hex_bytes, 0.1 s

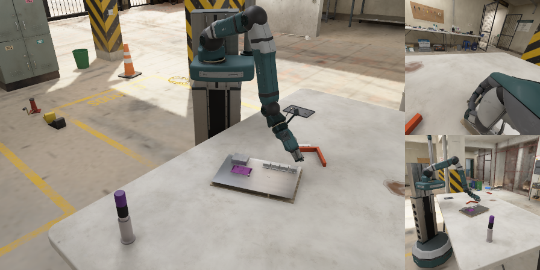R 363 751 1148, 52 86 -4, -7 0 -100, 0, tips 18 38 106, 19 51 108, 7 44 68. Base. Camera 815, -2 48 88, 100 4 0

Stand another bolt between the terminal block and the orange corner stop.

8207E1811800800800FFF80080080080080080080080080073F8007F8
